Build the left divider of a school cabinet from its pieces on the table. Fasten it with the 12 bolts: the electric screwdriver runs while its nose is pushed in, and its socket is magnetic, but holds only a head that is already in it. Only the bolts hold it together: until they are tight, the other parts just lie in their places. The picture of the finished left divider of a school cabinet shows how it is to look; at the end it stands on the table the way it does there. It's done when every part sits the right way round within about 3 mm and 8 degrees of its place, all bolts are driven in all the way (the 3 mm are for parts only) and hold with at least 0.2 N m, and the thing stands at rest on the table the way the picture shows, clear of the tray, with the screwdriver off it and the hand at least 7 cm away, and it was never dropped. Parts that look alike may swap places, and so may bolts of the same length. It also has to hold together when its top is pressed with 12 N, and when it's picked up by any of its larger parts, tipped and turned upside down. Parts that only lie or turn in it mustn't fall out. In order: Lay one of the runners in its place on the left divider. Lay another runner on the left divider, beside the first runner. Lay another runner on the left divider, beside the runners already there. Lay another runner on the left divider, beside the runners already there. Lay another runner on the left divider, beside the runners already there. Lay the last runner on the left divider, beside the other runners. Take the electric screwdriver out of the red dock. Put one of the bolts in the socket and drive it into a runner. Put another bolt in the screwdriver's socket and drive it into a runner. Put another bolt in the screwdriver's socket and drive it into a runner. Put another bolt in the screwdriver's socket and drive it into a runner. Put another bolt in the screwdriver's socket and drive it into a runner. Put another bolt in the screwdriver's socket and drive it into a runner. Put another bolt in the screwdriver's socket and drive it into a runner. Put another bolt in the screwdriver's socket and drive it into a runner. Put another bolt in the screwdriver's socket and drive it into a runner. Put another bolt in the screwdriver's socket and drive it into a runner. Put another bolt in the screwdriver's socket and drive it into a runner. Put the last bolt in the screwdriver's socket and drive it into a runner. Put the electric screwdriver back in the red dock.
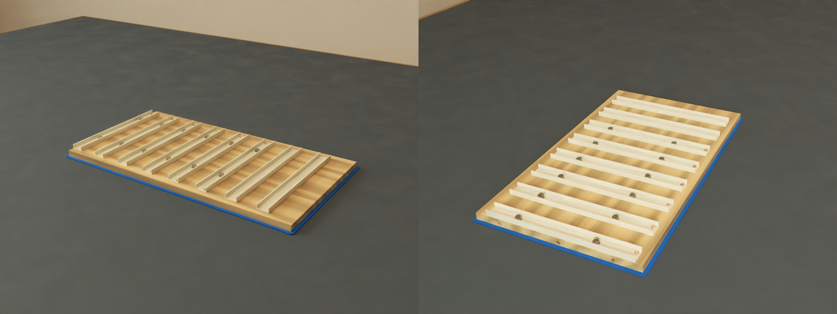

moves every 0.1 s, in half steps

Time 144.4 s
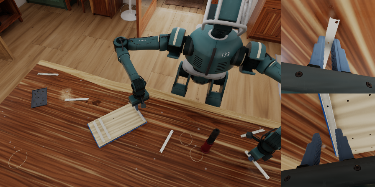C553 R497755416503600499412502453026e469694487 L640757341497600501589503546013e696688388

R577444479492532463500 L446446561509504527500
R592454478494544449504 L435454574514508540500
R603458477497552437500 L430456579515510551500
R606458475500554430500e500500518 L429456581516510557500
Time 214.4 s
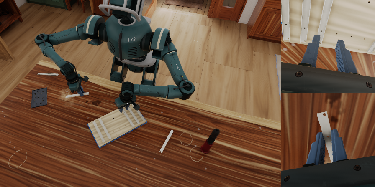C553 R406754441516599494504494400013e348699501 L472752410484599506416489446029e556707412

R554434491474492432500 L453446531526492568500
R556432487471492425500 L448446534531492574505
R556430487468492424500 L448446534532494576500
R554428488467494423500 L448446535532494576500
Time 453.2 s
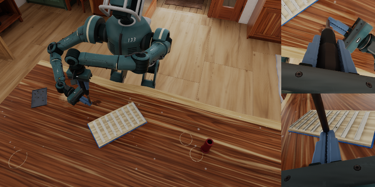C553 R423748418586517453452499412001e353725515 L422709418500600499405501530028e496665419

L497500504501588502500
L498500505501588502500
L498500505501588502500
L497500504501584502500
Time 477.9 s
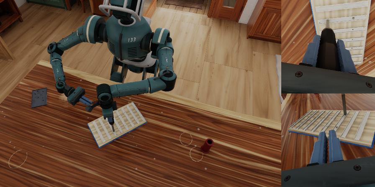C553 R423749418586517453452499412005e353725514 L457729383500600498479501598028e529682406

R484500504506500499500 L501510502
R468498507514502497500
R449498515528506497500 L501510502
R437498521540510495500
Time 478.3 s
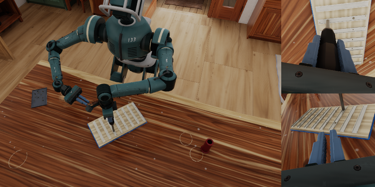C553 R416748420586522453450510414009e351721517 L457729383500600498479502598028e529682406

R431500524555514494500 L501510502
R427502524570520491500 L499512503
R424504523580530490500
R427506524588536491500
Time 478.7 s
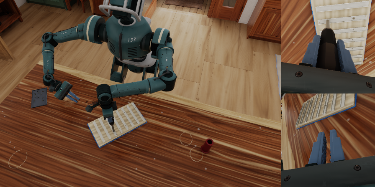C553 R400749425580540455440551439009e347709522 L457730383500600498479502598028e529682406

R429506523590544492500
R428506521591552494500 L500512504
R426506522587558494500
R424508523581562497500 L499512503
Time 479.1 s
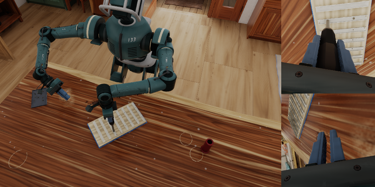C553 R386750429568562462432574498009e346701525 L457730383500600498479502598028e529682406

R424510523579568500500
R423510521575572502503
R424508523570576505503
R426508522564580507496
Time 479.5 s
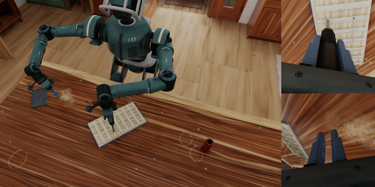C553 R367752436548584474456549575012e345698525 L457730383500600498479502598028e529682406

R428510521557584511500e498486492
R430514520552588514500
R429516523547590517500
R429518528543590518500
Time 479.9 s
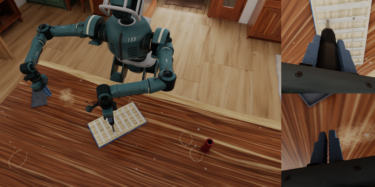C553 R353754440528595484505515599005e345696523 L457730383500600498479502598028e529682406

R425516529534584518500
R421516529526576520500
R421516525519562519500
R427516520513548516500
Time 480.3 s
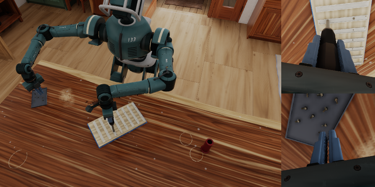C553 R334758447505600497565499576005e345696522 L457730383500600498479502598028e529682406

R437520517507532510500
R446526517504518507500
R465530511502508504500
R486526503
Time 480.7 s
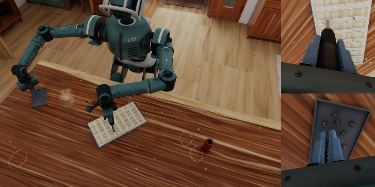C553 R323763450500600501576500564005e345697520 L457730383500600498479502598028e529682406

R499516498
hold
hold
R500500500
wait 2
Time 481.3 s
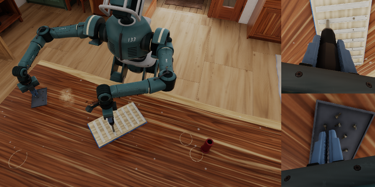C553 R323765450500600501576500565005e345698520 L457730383500600498479502598028e529682406

hold
hold
hold
hold
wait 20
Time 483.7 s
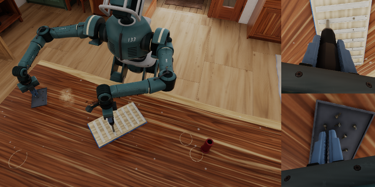C553 R323765450500600501576500565005e345698520 L457730383500600498479502598028e529682406

hold
hold
hold
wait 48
R498502501500502500500
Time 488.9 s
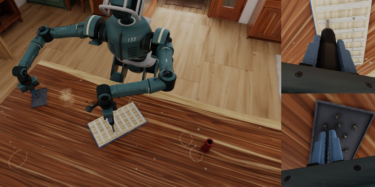C553 R323765450500600501576500564005e345698520 L457730383500600498479502598028e529682406

R496508502500510500500
R493514504500516500500
R495516503500512500500
R498512501
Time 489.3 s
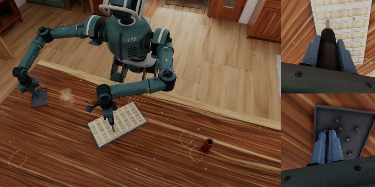C553 R322768451500600501582500558005e345698520 L457730383500600498479502598028e529682406

R500508500
hold
hold
R500504500500500500495
hold
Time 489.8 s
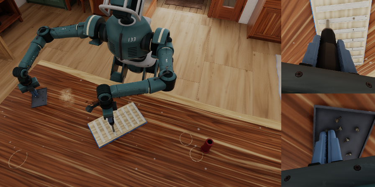C553 R322768451500600500582500558003e345698520 L457730383500600498479502598028e529682406

hold
hold
hold
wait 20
R500494500 L501500502503500501500
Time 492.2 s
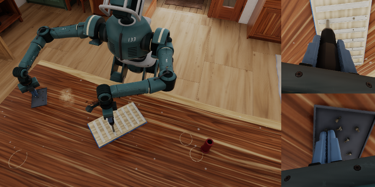C553 R322768451500600500582500558002e345698520 L457730383500600498479502598028e529682406

R500478500 L501482502
R512464496499494498500 L498462505500494500500
R531458491498488496500 L495440512500488500500
R547462487495478494500 L481440521500472500500
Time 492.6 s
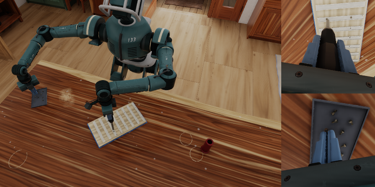C553 R325761450501600500579499561002e345697521 L457723384500600498475502597028e528678407

R556474482493468490500 L465452532500450500500
R560484481491458487500 L453464544500432500500
R562488481486448485500e500492504 L450470551500420500500e461470511
R566490480479438481500 L451472554501414502500
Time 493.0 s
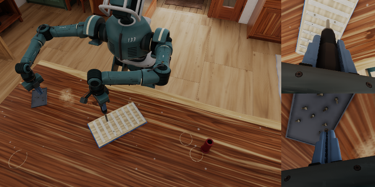C553 R338757446511599494556499583002e345696523 L447714393500600499433501574028e520672409

R565492478475430481500 L455472552501412502500
R564492476469424482500 L455474552500412500500
R566490475462422483500 L454476551500410500500
R567488477457422486500 L454476551500412500500
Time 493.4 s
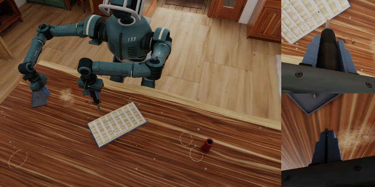C553 R352755441530594484504516599002e345696524 L437709404500600499401500517028e511667412

R568490479454424490500 L452476551503418501500
R567492481451428492500 L451476554501432502500
R567492481446430492500 L450478552500452500500
R566492480441432494500 L457486542500472500500
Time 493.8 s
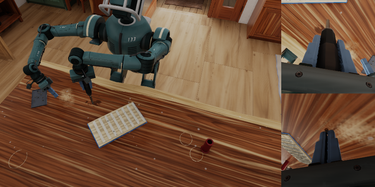C553 R365754437547585475461546580002e345698525 L428705414500600499405500470028e501662418

R563494479438436498500 L472500528
R566494480435438500500 L488506515
R567492477431440502500
R565490478429446502500e501512493
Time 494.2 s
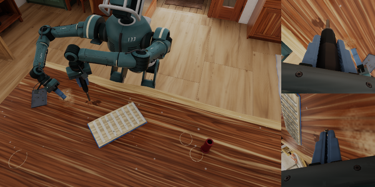C553 R381752431565567464434573516002e346701525 L422705420500600499407500463028e497662420

R566490480428450503500 L500498500
R564490481425454507500
R567494481421458509500
R566496480420464507500
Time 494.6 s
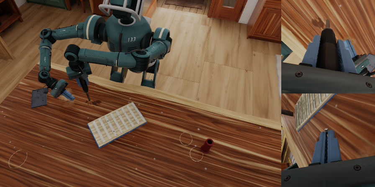C553 R396750427577547457437561453002e346706523 L422705420500600500407500463028e497662420

R562496480423468508500
R560496481429474510500
R562498481437480508500
R563498483447486507500
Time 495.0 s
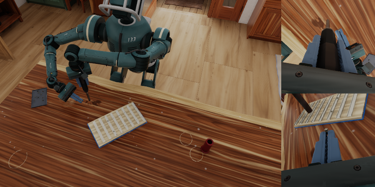C553 R410749423585527454448523418002e349716520 L422705420500600499407500463028e497662420

R562500484458492506500e515538481
R555500485471494504500
R543502487481496503500
R525500492489498501500
